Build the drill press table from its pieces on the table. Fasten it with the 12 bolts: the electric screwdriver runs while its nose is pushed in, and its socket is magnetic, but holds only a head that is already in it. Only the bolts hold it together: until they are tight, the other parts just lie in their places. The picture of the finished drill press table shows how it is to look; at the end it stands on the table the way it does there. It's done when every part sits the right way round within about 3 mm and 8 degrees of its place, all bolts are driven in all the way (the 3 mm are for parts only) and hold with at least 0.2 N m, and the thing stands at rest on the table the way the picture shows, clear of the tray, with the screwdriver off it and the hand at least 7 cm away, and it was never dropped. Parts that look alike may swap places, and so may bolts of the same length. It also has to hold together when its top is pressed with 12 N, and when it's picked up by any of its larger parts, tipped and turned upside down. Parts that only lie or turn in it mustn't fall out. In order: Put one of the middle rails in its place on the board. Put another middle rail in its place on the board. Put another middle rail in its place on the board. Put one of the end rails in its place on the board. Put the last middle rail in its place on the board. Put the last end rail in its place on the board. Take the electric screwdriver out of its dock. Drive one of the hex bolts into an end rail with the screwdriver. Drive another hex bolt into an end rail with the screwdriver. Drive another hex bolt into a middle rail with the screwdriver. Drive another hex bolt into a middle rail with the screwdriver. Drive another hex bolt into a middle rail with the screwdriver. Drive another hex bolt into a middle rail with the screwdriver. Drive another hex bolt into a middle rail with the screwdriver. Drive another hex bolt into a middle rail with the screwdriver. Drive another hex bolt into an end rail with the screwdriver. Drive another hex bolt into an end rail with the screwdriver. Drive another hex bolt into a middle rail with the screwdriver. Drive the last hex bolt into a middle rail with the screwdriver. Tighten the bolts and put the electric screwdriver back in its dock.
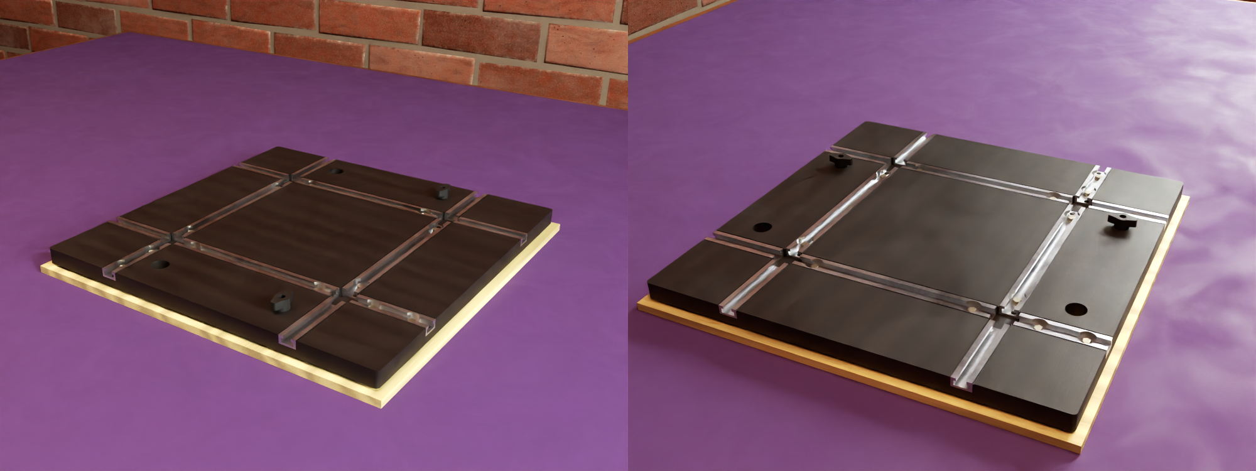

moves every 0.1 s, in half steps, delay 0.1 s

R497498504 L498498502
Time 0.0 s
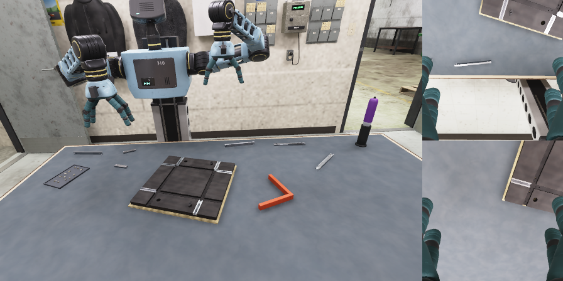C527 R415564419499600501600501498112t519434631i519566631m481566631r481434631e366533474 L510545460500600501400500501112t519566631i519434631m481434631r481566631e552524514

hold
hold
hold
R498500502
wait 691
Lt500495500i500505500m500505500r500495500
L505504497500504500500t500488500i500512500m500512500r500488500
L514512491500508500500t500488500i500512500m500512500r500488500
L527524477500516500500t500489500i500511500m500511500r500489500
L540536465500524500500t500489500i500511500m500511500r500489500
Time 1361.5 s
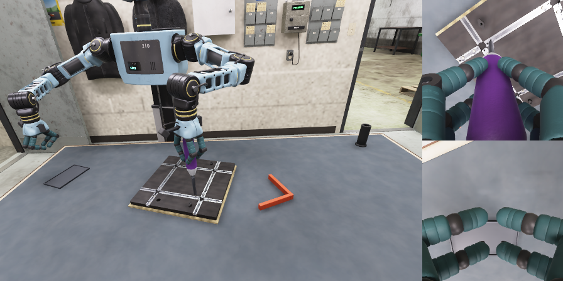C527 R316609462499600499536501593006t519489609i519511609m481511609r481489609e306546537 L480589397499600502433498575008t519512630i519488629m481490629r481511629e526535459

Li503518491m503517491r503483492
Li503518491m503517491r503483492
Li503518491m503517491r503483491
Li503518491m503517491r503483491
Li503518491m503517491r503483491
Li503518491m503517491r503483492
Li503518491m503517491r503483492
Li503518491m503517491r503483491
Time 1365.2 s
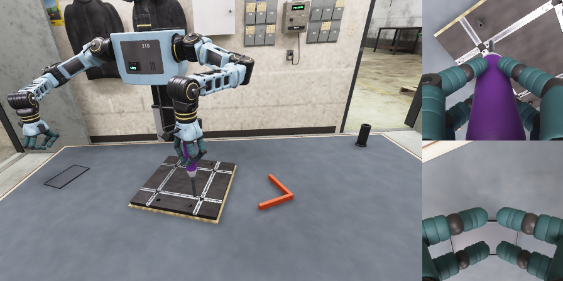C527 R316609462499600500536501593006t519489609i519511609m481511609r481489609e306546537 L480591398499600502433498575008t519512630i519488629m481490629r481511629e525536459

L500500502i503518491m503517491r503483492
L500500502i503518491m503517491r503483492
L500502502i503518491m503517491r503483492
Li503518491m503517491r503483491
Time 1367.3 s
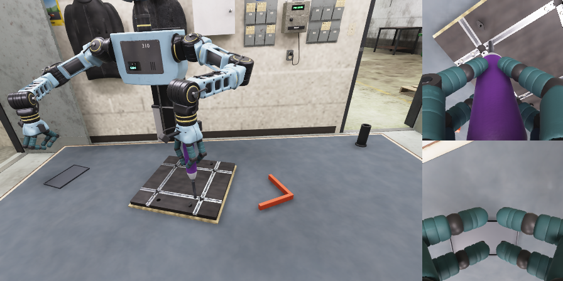C527 R316609462499600499536501593006t519489609i519511609m481511609r481489609e306546537 L480593397499600502433498575008t519512630i519488629m481490629r481511629e525536459

Li503518491m503517491r504483491
Li504518491m503517491r504483491
Li504518491m503517491r504483491
Li504518491m503517491r504483491
Li504518491m503517491r504483491
Li504518491m503517491r504483491
Lt498488494i504518491m503517491r504483491
Li504518491m503517491r504483491
Li504518491m503517491r504483491
Li504518491m503517492r504483492
Li504518491m503517492r504483492
Li504518491m504517492r504483492
Li504518491m504517491r504483491
Li504518491m504517491r504483491
Li504518491m504517491r504483491
Li504518492m504517492r504483492
Li504518491m504517492r504483492
Li504518491m504517492r504483492
Li504518491m504517491r504483492
Li504518491m504517491r504483492
Li504518491m504517491r504483492
Li504518491m504517492r504483492
Li504518491m504517492r504483492
Li504518491m504517492r504483492
Li504518491m504517492r504483492
Li504518491m504517491r504483492
Li504518491m504517491r504483492
Li504518491m504517491r504483492
Li504518491m504517492r504483492
Li504518491m504517492r504483492
Li504518491m504517492r504483492
Li504518491m504517492r504483492
Li504518491m504517491r504483492
L502502502i504518491m504517491r504483492
L500504502i504518491m504517491r504483492
L500508502i504518491m504517492r504483492
L500510500i504518491m504517492r504483492
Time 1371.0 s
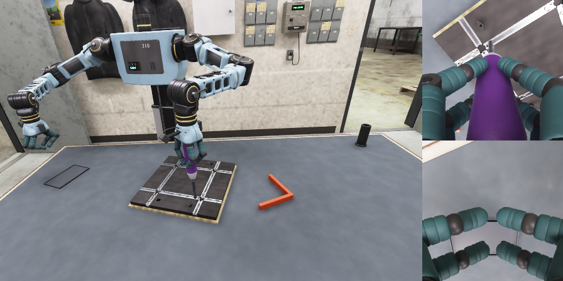C527 R316609462499600499536501593006t519489609i519511609m481511609r481489609e306546537 L480593397499600502433498575008t519512629i519488629m481490629r481511629e525536459

L502510500i504518491m504517492r504483492
L502510502i504518491m504517492r504483492
L502510502i504518491m504517492r504483492
Li504518491m504517492r504483492
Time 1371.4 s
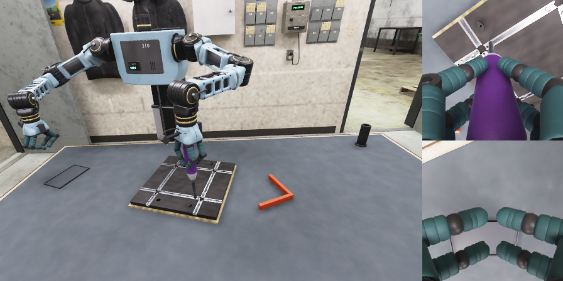C527 R316609462499600499536501593006t519489609i519511609m481511609r481489609e306546537 L479594397500600502433498575008t519512629i519488629m481490629r481511629e525537459

Li504518491m504517492r504483492
L502508502i504518491m504516492r504483492
Li504518491m504516492r504483492
L502508502i504518491m504517492r504483492
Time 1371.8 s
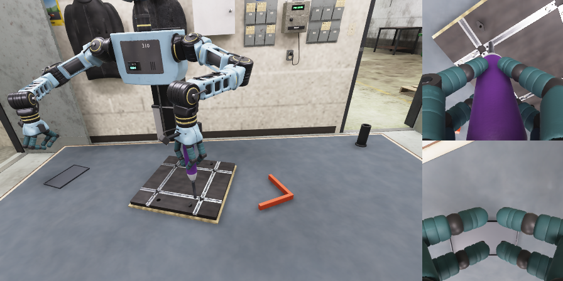C527 R316609462499600499536501593006t519489609i519511609m481511609r481489609e306546537 L479594397500600502433498575008t519512629i519488629m481490629r481511629e525537459

Li504518491m504516492r504483492
Li504518491m504516492r504483492
Li504518491m504516492r504483492
Li504518491m504516492r504483492
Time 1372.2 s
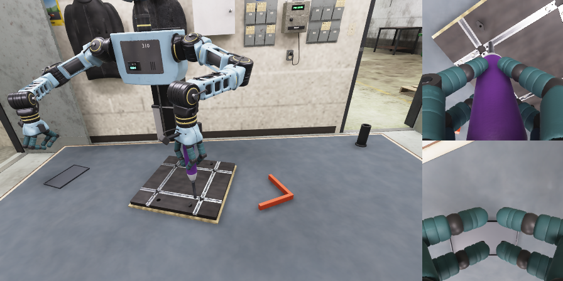C527 R316609462499600499536501593006t519489609i519511609m481511609r481489609e306546537 L479595397500600502433498575008t519512629i519488629m481490629r481511629e525537459

Li504518491m504516492r504483492
Li504518491m504516492r504483492
Li504518491m504516492r504483492
Li504518491m504516492r504483492
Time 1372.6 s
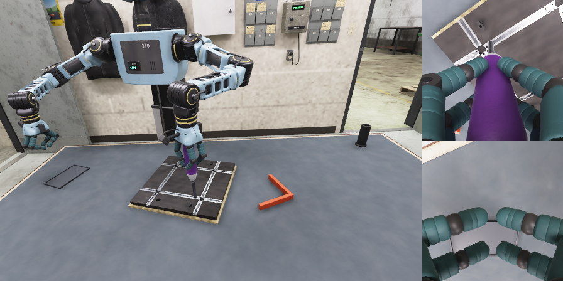C527 R316609462499600499536501593006t519489609i519511609m481511609r481489609e306546537 L479595397500600502433498575008t519512629i519488629m481490629r481511629e525537459

Li504518491m504516492r504483492
Li504518491m504516492r504483492
Li504518491m504516492r504483492
Li504518491m504516492r504483492
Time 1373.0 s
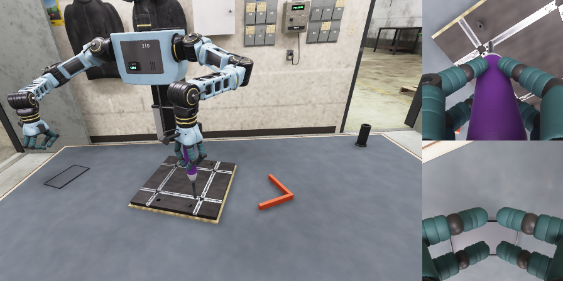C527 R316609462499600499536501593006t519489609i519511609m481511609r481489609e306546537 L480595397500600502433498575008t519512629i519488629m481490629r481511629e525537459

Li504518491m504516492r504483492
Li504518491m504516492r504483492
Li504518491m504516492r504483492
L500506500i504518491m504516492r504483492
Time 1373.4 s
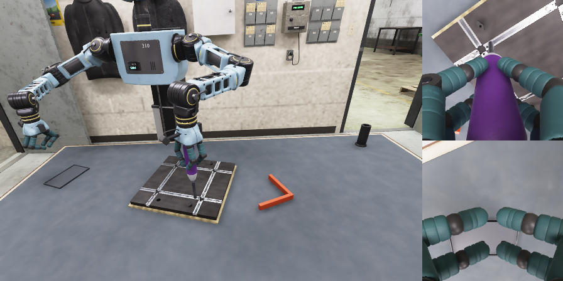C527 R316609462499600499536501593006t519489609i519511609m481511609r481489609e306546537 L480595397500600502433498575008t519512629i519488629m481490629r481511629e525537459

Li504518491m504516492r504483492
Li504518491m504516492r504483492
L502506502i504518491m504516492r504483492
Lt498489495i504518491m504516492r504483492
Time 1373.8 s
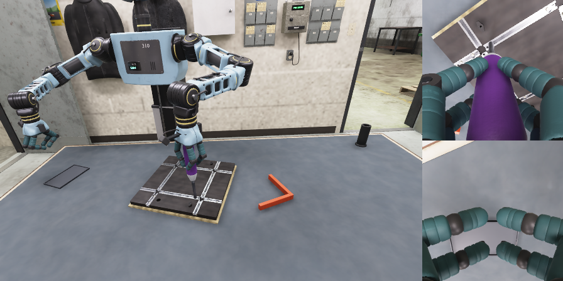C527 R316609462499600499536501593006t519489609i519511609m481511609r481489609e306546537 L479595397500600502433498575008t519512629i519488629m481490629r481511629e525537459

Lt499490495r500482491
hold
hold
hold
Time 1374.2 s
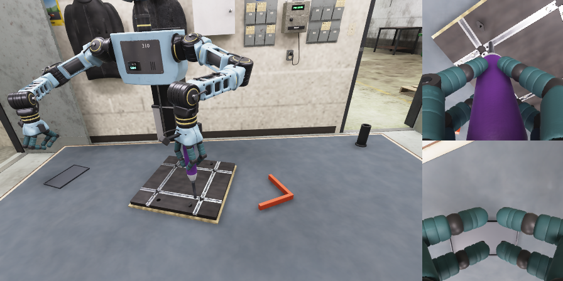C527 R316609462499600499536501593006t519489609i519511609m481511609r481489609e306546537 L480595397500600502433498574008t520512629i519488629m481491628r481511629e525537459

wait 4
Lt499493497i500513495m500510495r500488495
Lt499496499i500508497m500506498r500493497
Lt498498500i500505499m500503499r500496499
Lt498499500i500503499m500501500r500498499
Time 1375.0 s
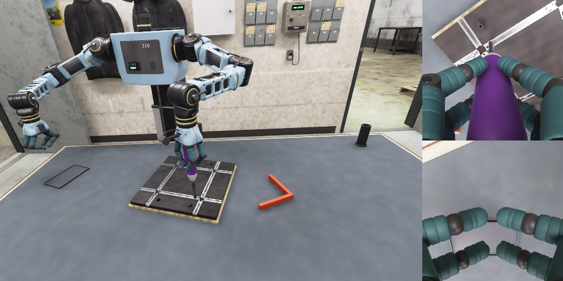C527 R316609462499600499536501593006t519489609i519511609m481511609r481489609e306546537 L480595397500600502433498575008t520512629i519488629m481490628r481512629e525537459

Lt499499500i500502500m500500501r500499500
Lt499500500i500501500m500499500r500500501
Li500499500m500498500r500501500
Lt499500500r500501500
Lm500498501
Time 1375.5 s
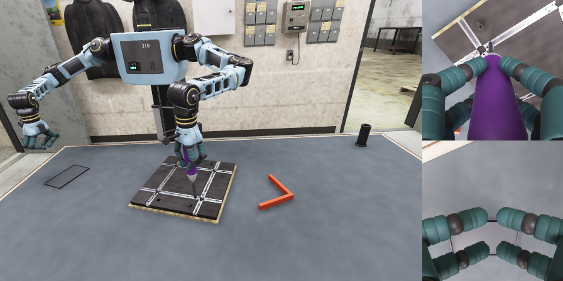C527 R316609462499600499536501593006t519489609i519511609m481511609r481489609e306546537 L479595397499600502433498575011t520514630i519486630m481489629r481513629e525537459

Lt499501501i500499501m500497502r500502501
hold
Li500498501r500503501
Lt499498499i500503499m500502500r500498500
Lt499492497i500511496m500510496r500490496
Lt499487494i500519492m500517492r500482492
Li500519491m500517491r500482491
L502504502
L502500502m500516492
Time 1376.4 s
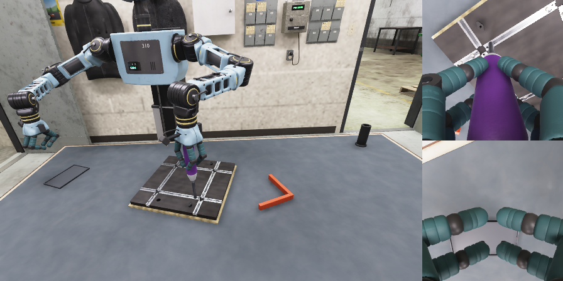C527 R316609462499600499536501593006t519489609i519511609m481511609r481489609e306546537 L479595397499600502433498575008t520512629i519488629m481491628r481512629e525537459

L502492502
L502482502
L502470502
L502454502
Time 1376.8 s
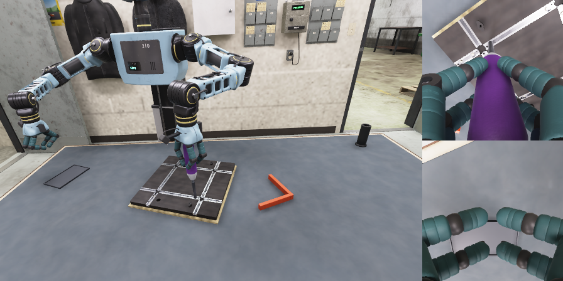C527 R316609462499600500536501593006t519489609i519511609m481511609r481489609e306546537 L480594397499600502433498575008t520512629i519488629m481490629r481512629e525537459

L501446504
L499452504r500483492
L500466502
L500480502
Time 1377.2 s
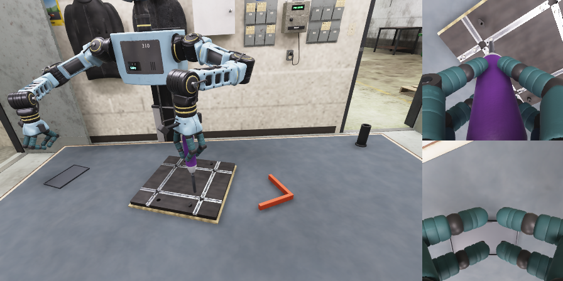C527 R316609462499600499536501593006t519489609i519511609m481511609r481489609e306545537 L480586398499600502433498575008t520512629i519488629m481490629r481512629e526535459

L500490502
hold
hold
hold
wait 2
